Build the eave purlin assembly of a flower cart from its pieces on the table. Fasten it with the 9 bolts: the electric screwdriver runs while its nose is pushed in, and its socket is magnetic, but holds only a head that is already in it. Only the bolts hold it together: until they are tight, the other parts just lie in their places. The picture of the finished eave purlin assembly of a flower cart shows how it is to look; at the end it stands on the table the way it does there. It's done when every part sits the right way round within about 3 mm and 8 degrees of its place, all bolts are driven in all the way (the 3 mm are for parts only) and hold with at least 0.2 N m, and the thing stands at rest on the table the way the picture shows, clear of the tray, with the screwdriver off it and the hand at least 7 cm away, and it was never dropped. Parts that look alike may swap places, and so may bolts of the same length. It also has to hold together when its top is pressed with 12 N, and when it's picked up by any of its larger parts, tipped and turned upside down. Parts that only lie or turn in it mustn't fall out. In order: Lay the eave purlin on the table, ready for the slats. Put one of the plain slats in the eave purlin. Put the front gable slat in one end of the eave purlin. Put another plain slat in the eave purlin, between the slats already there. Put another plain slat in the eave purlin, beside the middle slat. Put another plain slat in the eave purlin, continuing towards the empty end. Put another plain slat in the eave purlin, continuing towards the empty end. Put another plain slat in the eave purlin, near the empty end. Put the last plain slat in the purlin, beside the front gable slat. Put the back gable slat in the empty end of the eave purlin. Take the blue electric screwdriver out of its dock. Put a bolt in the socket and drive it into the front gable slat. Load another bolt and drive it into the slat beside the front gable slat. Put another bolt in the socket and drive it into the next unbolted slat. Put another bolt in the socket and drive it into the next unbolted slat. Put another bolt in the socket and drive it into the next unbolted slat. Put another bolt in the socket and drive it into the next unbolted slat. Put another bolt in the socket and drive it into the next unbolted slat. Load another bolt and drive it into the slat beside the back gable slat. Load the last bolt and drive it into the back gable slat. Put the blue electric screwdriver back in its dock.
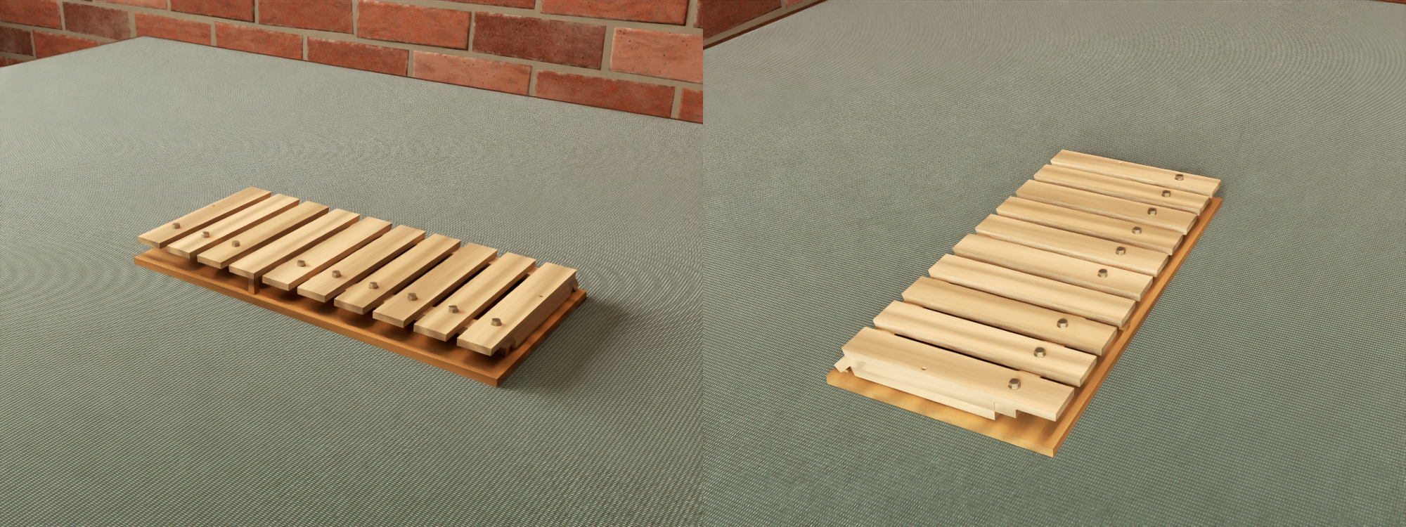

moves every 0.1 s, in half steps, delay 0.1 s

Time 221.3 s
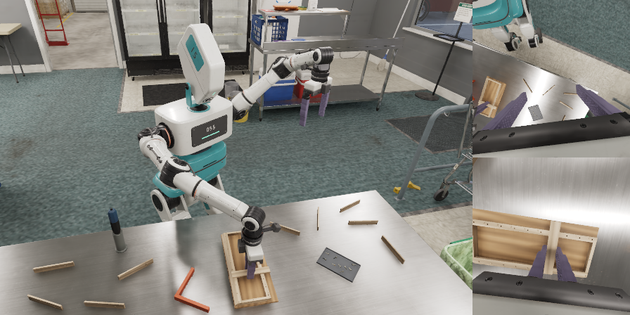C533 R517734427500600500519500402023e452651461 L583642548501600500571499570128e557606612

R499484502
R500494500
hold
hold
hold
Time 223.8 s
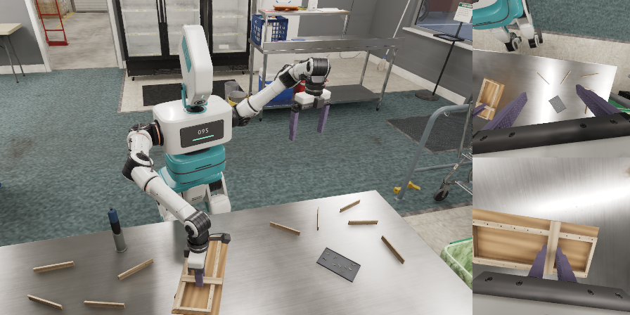C533 R475730415500600500492500400023e420649465 L570642515501600500587499549128e561607583

R500498504500498500500
R502496512500492500500
R504492523502486501500
R507488542502474501500
R512486561503460499500
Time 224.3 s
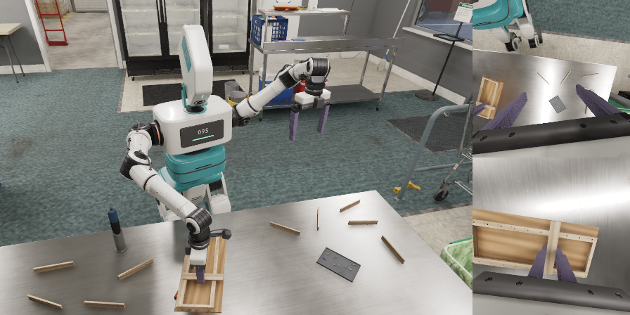C533 R476730418499600500501500400023e419647465 L570642515501600500587499549128e561607583

R517484580503448499500
R518488594502440501500
R520496599502438501500
R520504599503438499500
R520510599503438499500e500486504
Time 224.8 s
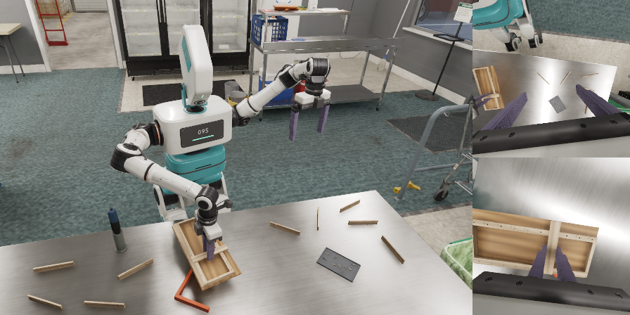C533 R481728442500600499552499414023e412640465 L570642515501600500587499549128e561607582

R519510601502438501500
R519510601503436503500
R520510599504436502500
R519514601502438501500
R520516599502438501500
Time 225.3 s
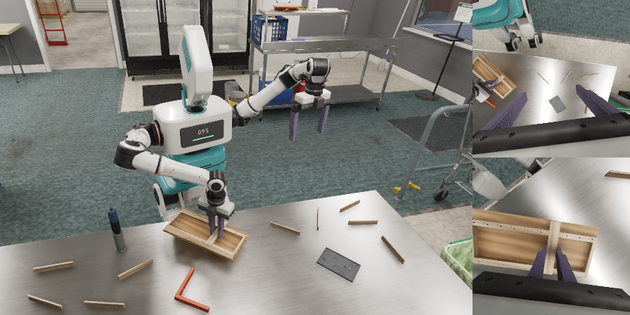C533 R486731469500600500592500460023e414638466 L570642515501600500587499549128e561607582

R519524596502438501500
R517534591502440501500e546510508
R512542576502448501500
R511546558500460500500
R508548538500474500500
